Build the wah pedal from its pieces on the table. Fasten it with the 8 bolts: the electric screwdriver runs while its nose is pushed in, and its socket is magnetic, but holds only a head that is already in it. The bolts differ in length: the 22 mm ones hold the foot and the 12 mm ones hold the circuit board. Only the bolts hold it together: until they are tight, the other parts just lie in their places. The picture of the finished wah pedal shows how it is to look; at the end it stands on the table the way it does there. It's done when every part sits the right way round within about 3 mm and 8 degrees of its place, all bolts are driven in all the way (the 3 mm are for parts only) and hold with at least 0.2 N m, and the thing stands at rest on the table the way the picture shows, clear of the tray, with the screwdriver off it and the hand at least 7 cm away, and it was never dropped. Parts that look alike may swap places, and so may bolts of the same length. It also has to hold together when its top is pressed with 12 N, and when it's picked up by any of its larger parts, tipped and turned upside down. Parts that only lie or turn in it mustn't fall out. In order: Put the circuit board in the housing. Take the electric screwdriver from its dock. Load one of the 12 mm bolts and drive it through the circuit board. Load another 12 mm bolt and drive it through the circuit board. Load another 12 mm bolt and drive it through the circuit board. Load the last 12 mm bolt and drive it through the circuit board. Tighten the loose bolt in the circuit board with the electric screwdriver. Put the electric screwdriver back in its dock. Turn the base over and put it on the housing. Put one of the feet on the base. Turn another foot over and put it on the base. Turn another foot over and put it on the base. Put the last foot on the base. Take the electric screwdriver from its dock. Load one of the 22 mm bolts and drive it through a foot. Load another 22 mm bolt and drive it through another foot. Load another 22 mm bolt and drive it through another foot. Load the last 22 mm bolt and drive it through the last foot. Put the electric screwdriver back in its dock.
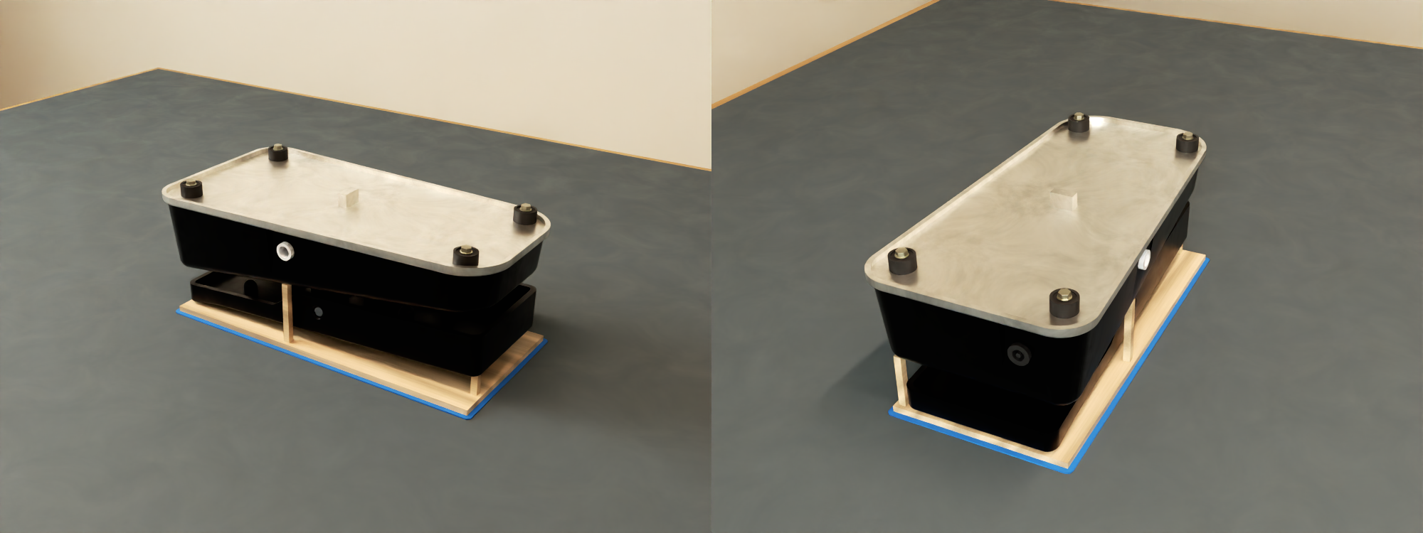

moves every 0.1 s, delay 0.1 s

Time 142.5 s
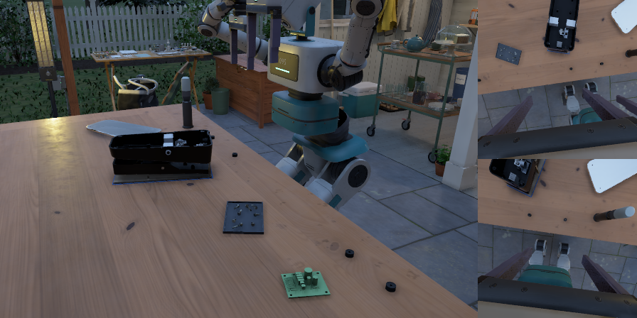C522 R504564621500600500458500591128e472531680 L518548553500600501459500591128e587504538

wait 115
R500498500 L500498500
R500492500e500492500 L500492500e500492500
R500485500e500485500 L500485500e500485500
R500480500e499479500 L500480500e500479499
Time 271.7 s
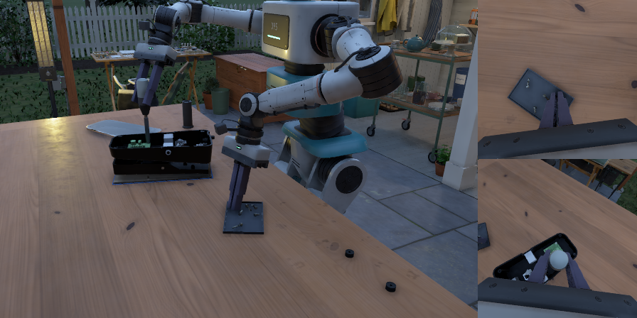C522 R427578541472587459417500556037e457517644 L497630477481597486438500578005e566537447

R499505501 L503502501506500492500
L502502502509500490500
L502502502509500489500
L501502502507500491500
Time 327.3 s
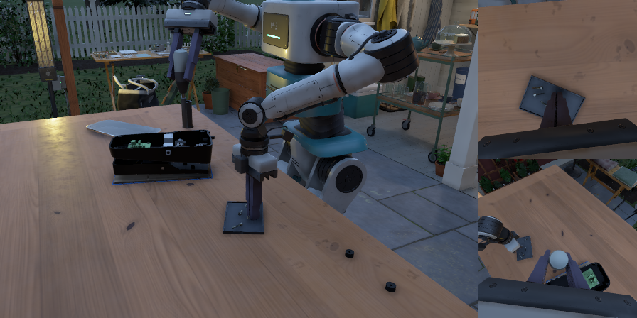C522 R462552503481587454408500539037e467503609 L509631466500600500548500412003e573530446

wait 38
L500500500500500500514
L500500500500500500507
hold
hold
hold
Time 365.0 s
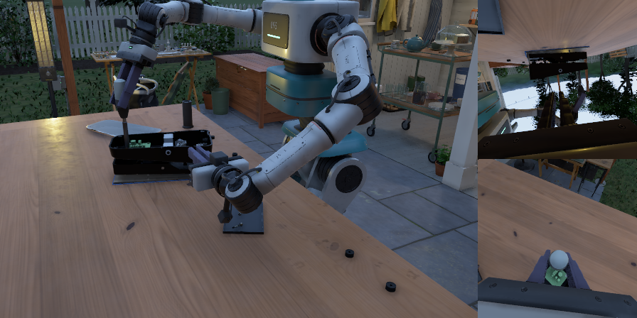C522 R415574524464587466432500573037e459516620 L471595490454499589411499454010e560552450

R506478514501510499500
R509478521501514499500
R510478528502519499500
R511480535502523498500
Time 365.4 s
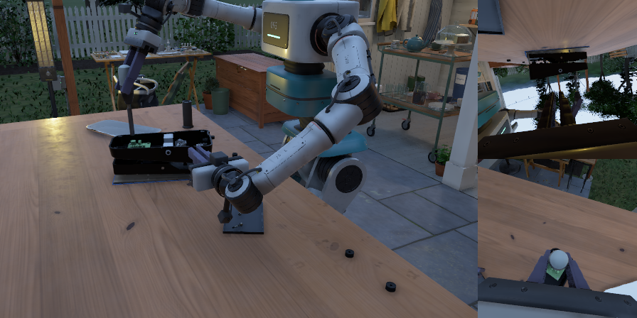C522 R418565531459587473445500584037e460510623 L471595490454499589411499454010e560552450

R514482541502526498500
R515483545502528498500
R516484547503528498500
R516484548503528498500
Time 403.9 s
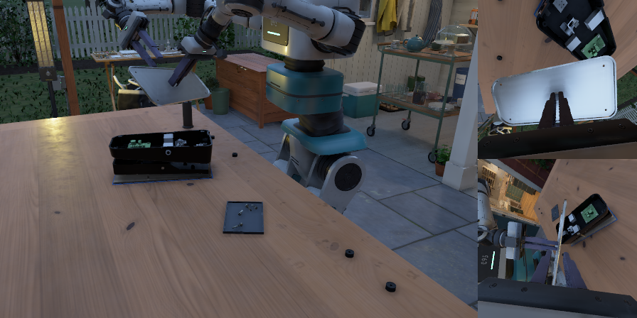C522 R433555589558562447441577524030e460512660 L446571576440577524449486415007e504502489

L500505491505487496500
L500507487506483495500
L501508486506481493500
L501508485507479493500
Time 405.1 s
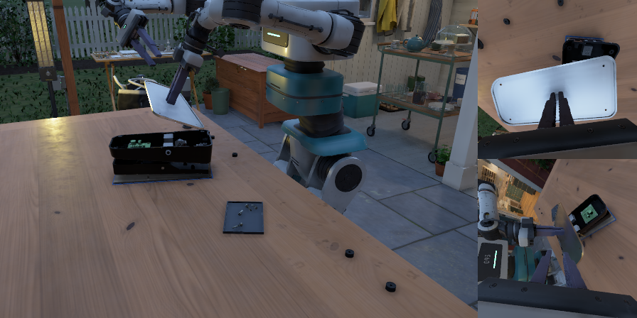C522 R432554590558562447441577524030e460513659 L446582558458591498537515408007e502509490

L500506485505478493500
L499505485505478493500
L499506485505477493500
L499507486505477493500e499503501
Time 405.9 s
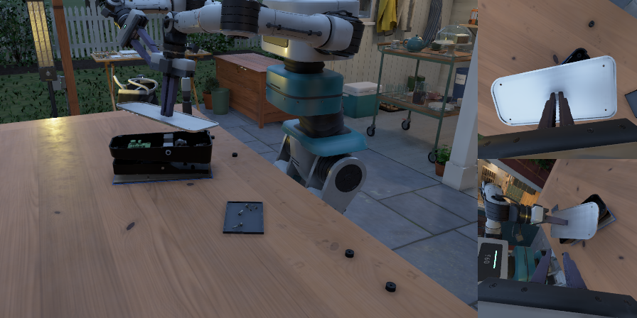C522 R432554590558562447441577524030e460513659 L445590544486599493592511461007e501515490

L498507489504477494500
L498508491505477495500
L498509492504479496500
L499511493503482496500e499505500
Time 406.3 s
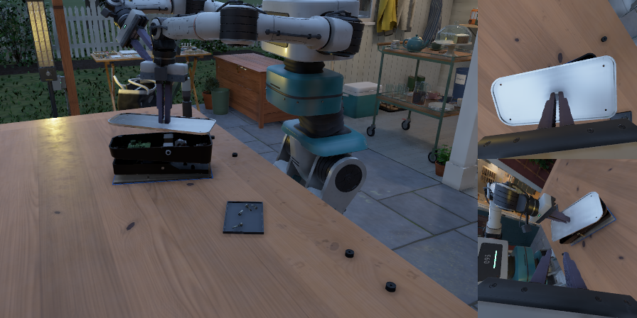C522 R432554590558562447441577524030e460513659 L444594540496600497600504496007e500520489

L498512495503486497500
L499512497502490498500
L500512498501494498500
L500511500501497499500
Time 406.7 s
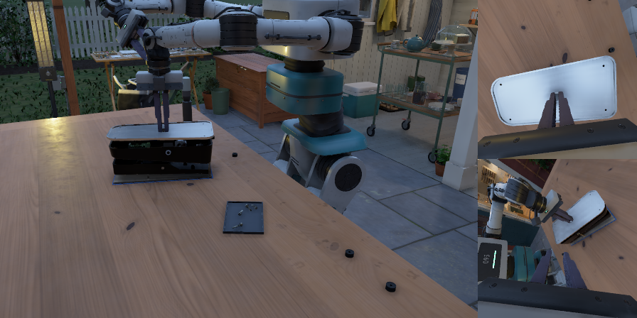C522 R432554590559562447441577524030e460512659 L444599538500600499599500512007e500522489

L500509501
hold
hold
hold
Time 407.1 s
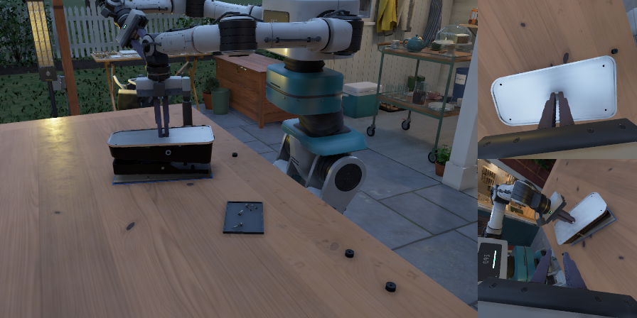C522 R432554590558562447441577524030e460512659 L444602539501600500599499513007e500524490

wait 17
L500499500
L500500499
L500501498499499501500
L500502498
L500502500
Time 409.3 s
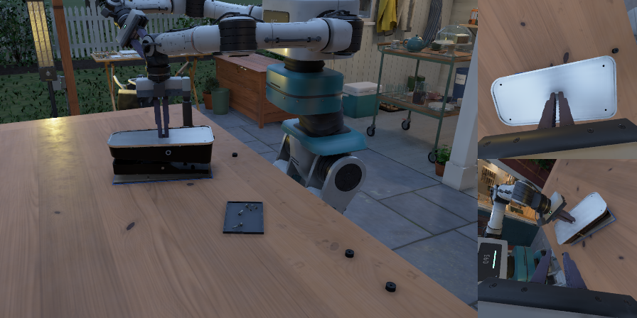C522 R432554590559562447441577524030e460512659 L444603538500600499599500514007e500525489

L501503500
hold
hold
hold
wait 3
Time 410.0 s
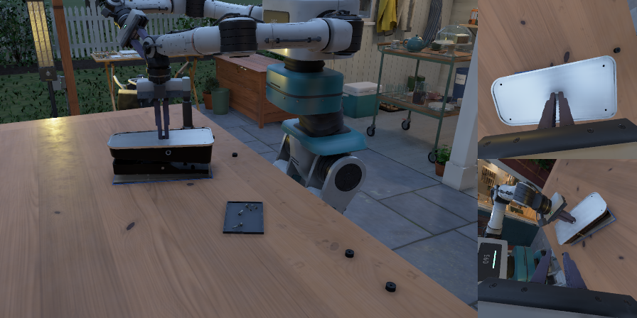C522 R432554590558562447441577524030e460512659 L444604538500600499599500514007e500525489

hold
hold
hold
hold
hold
hold
hold
hold
hold
hold
hold
hold
hold
hold
L500500500
hold
L500501501
hold
L500502501
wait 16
L500501501
hold
L500500501500501499500
L500501500
hold
hold
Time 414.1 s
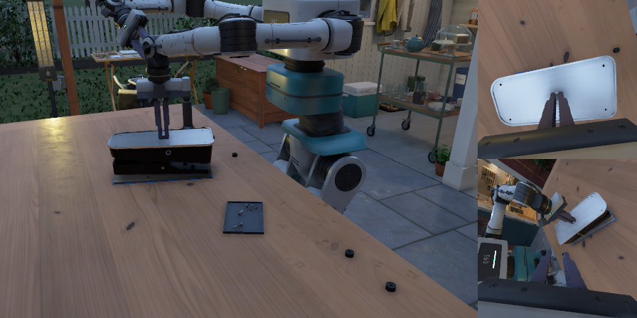C522 R432554590558562447441577524030e460512659 L444604538501600500599500514007e500525490

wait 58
L499501500500500500527
hold
hold
hold
hold
L500501500
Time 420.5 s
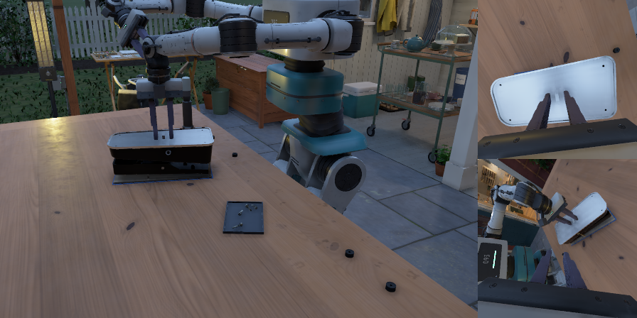C522 R432554590558562447441577524030e460512659 L444604538501600500599500513034e500525490

hold
L500499500
L500497499
L500494499500499500500
L500491498499498500500
L502489496499494499500
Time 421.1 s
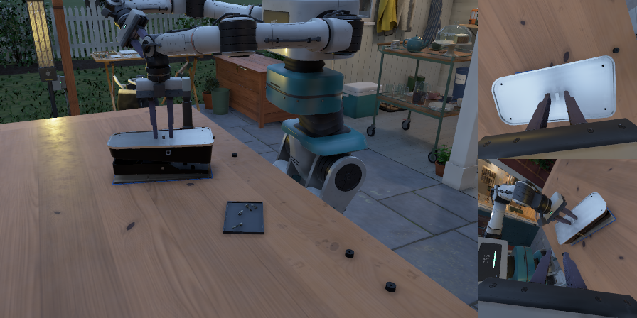C522 R432554590558562447441577524030e460512659 L444603538501600500599500514034e500525489

L503489492499490499500
L504490487498485499500e503490495
L506491483497480498500
L507493480496476497500
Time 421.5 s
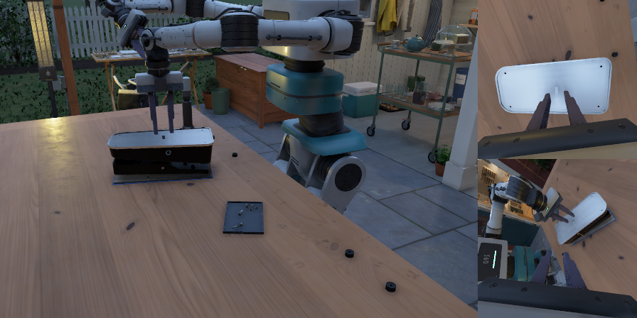C522 R432554590558562447441577524030e460512659 L445598534502600498596499528034e501522488

L508495477496473497500
L510497475495472498500
L512498474495472498500e507494489
L512498474495472498500
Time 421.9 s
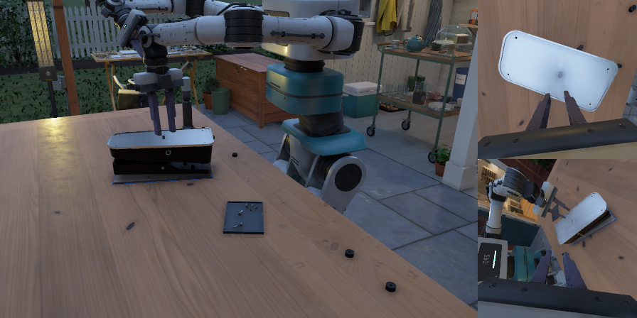C522 R432554590559562447441577524030e460512659 L449596523508599493574499567034e504519483

L513498474495471499500
L517500472495471499500
L520501470494472499500e514495483
L521501470494472498500
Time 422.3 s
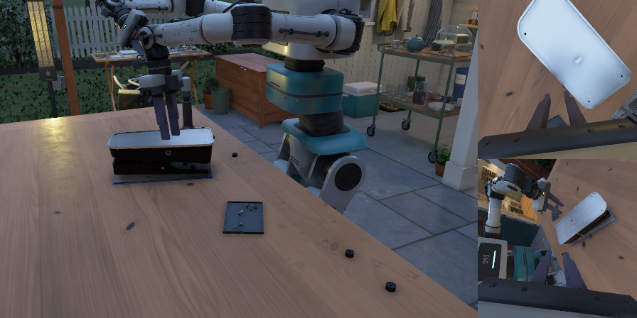C522 R432554590559562447441577524030e460512659 L454595513513599490543503590034e507518478

L520499470494472499500
L520499469494472499500
L521500468494472499500
L523501467494472499500e520496483
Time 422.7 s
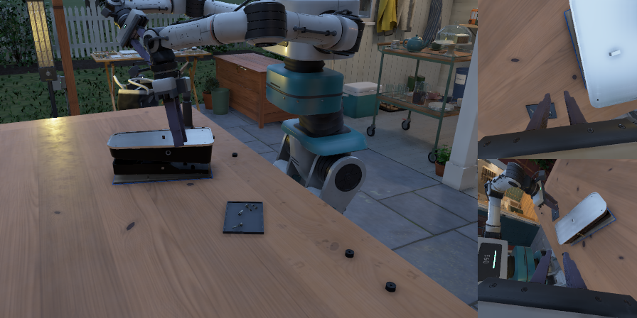C522 R432554590558562447441577524030e460512659 L463595500518598488502512599034e514516470

L524502467494472500500
L523502467494472500500
L523502467493472499500
L525503467493472499500
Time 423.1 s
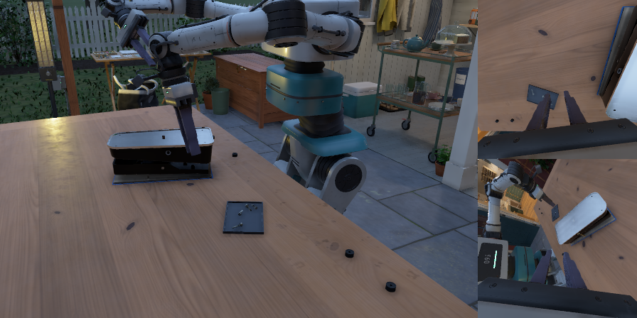C522 R432554590558562447441577524030e460513659 L473596485523597489461520590034e524516462

L527503468493472499500
L529503467493472499500e526499486
L530504466493473500500
L530504466493473500500
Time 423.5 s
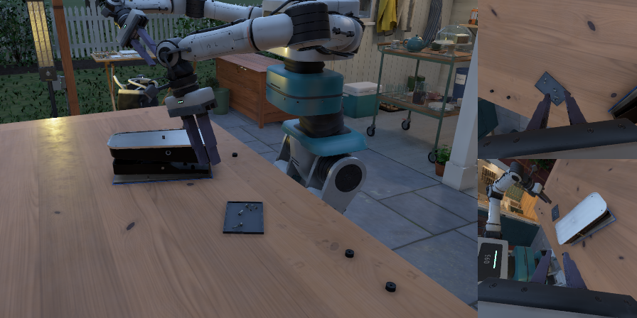C522 R432554590558562447441577524030e460513659 L485597471529595490428529563034e535516455

L531504467492472499500
L531505468492472499500
L531505468493473499500
L532505468493473499500e526502493
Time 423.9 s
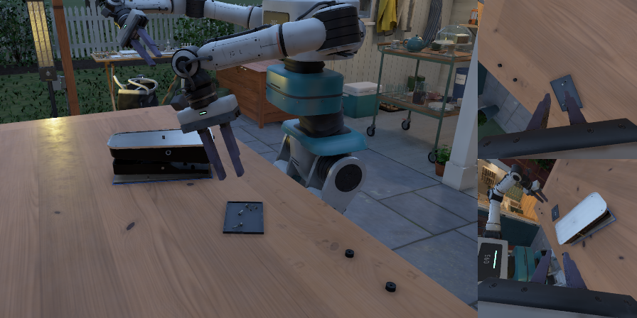C522 R432554590559562447441577524030e460513659 L499599454533594493408534519034e551519449

L533506468492472498500
L533507469492472498500
L535509470492473498500
L535509470492473498500
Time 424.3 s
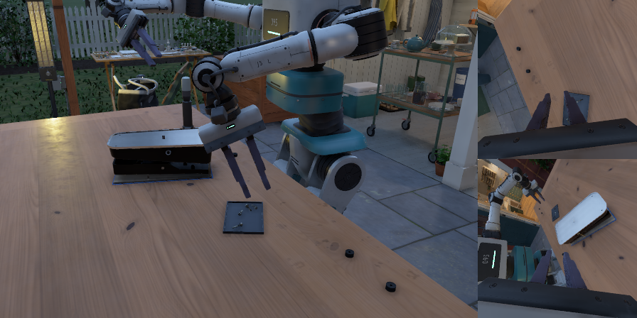C522 R432554590559562447441577524030e460512659 L514602440537593498410536476034e562521447

L535509470492473498500
L533508471492473498500
L532507473492472498500
L531508475492472497500
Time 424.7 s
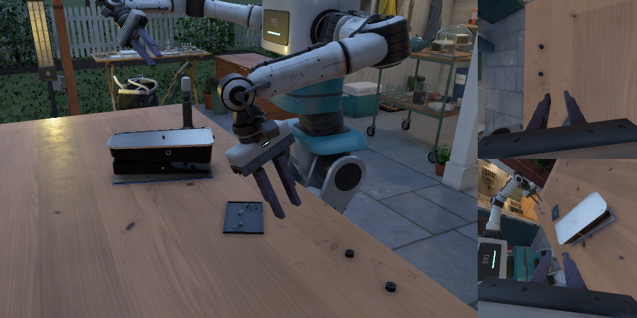C522 R432554590558562447441577524030e460512659 L527606429540592503426534442034e570523446

L531509475492473497500
L531511476493473497500
L531512477493473496500
L531512480492473496500
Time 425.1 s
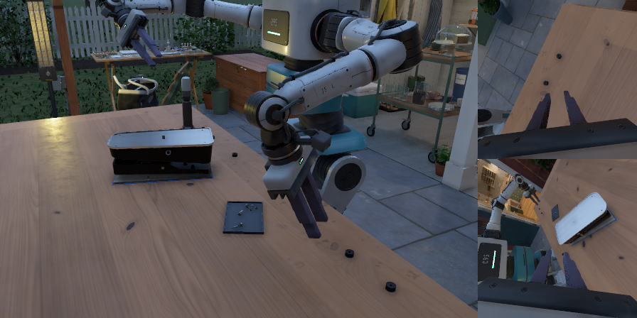C522 R432554590558562447441577524030e460512659 L541610418541591510459528413034e575526446

L530511483492473495500
L530511485493473495500
L529512485493473495500
L528512487493473495500
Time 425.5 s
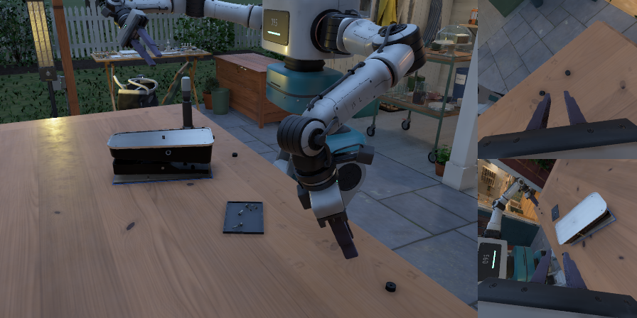C522 R432554590558562447441577524030e460512659 L554615410541589518500520402034e576528446

L526512489493474494500
L524511491494475494500
L521511492494476494500
L518511494495479495500
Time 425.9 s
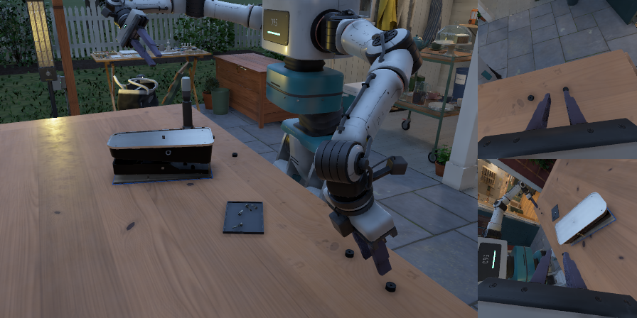C522 R432554590558562447441577524030e460512659 L566620405540588526540509409034e574530446

L515510495496483495500
L509506496497490497500
hold
hold
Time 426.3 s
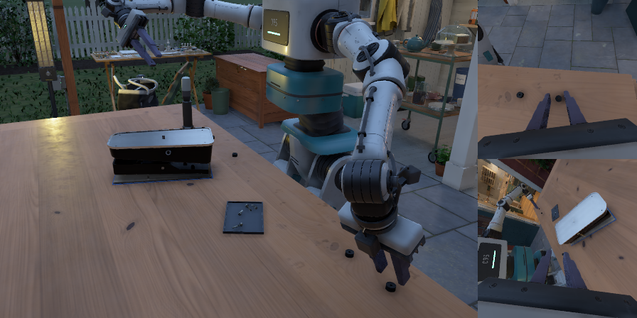C522 R432554590558562447441577524030e460512659 L572624403538587531563500422034e569535447

L500500500500500500500
L500500500
hold
hold
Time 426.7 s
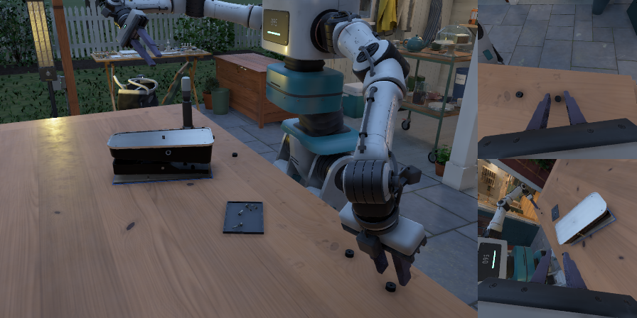C522 R432554590558562447441577524030e460512659 L572624403538587531563500422034e569535447

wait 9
L501502501
L502504501
L502508502
L502511502
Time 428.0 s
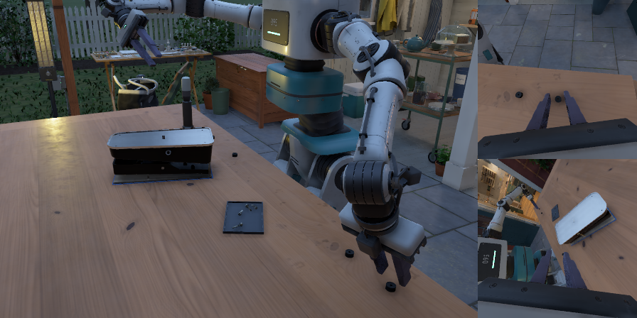C522 R432554590558562447441577524030e460512659 L573625403538587531563500422034e569535447

L502511502
L502508501
L501505500
hold
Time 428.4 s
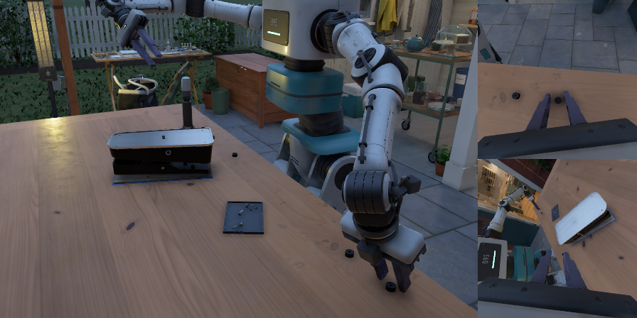C522 R432554590558562447441577524030e460512659 L574629404538587531563500422034e568538447

hold
L500500500500500500466
hold
hold
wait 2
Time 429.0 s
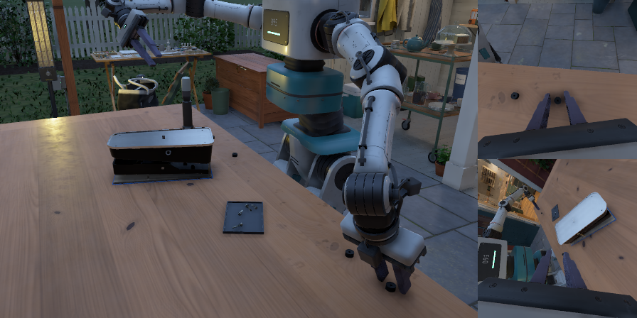C522 R432554590558562447441577524030e460512659 L574630404538587531563500422031e568538447

hold
hold
L500498500
L500495500
L500491500
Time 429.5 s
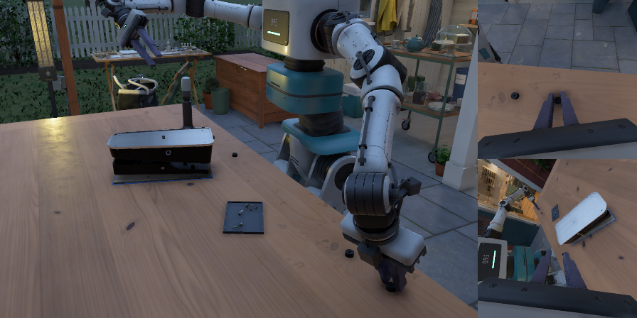C522 R432554590558562447441577524030e460512659 L574629404538587531563500422018e568538447

L499488500
L499486500
L500487500
L501491500
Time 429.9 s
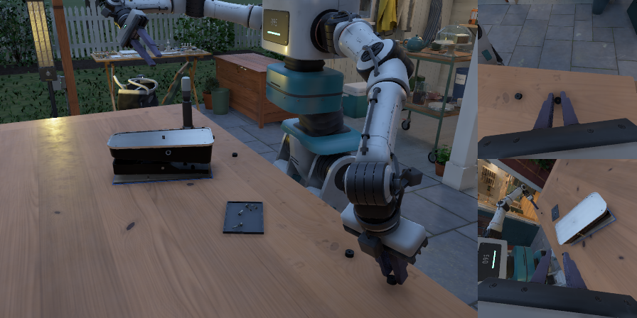C522 R432554590559562447441577524030e460512659 L574624403538587531563500422018e571534447

hold
hold
hold
hold
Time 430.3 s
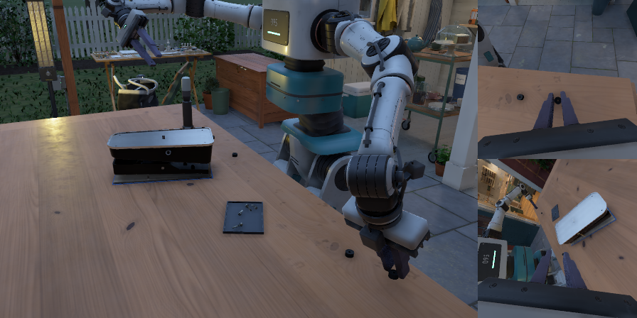C522 R432554590558562447441577524030e460512659 L574622403538587531563500422018e573533446

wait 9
L499500500
L497499502501503501500
L495497505501506502500
L491495507501510504500
L486493510502514505500
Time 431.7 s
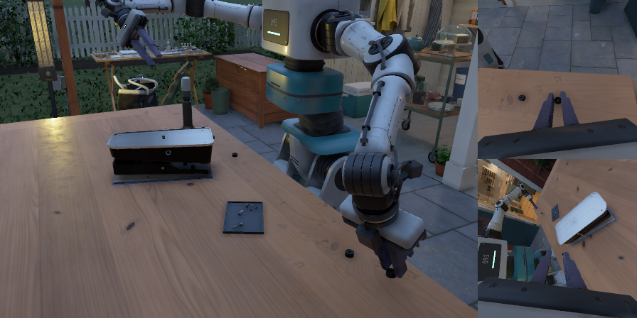C522 R432554590559562447441577524030e460512659 L573622404539587530559501419018e575532447

L480491516504519507500
L474490520504523508500
L470489521504526508500
L467489523504527508500
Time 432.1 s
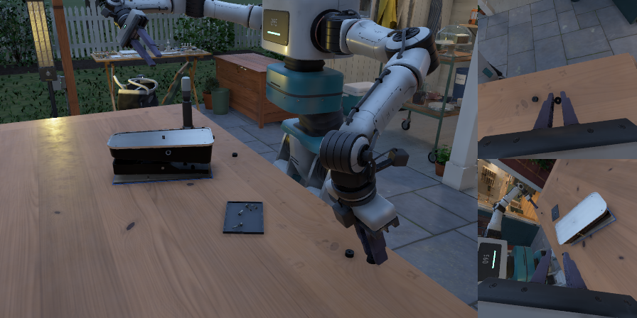C522 R432554590559562447441577524030e460512659 L564618411537590522534509406018e585529448

L464490527505527508500
L461490530505526507500
L460489531504526507500
L460488531504526507500
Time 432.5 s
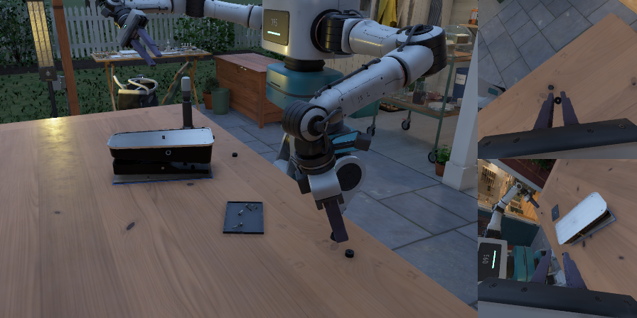C522 R432554590559562447441577524030e460512659 L549613422534593513492516402018e588528448

L459488532504525507500
L458489532504524506500
L458489534504524505500
L459489535503524505500
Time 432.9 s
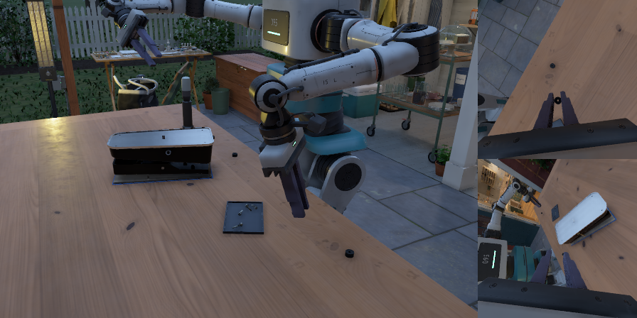C522 R432554590559562447441577524030e460512659 L531608436528596505454518413018e583527447

L457490533503523506500e473493497
Re500501499 L456491532503522506500
L456491533502522505500e466492500
Re500502499 L458490534502522505500
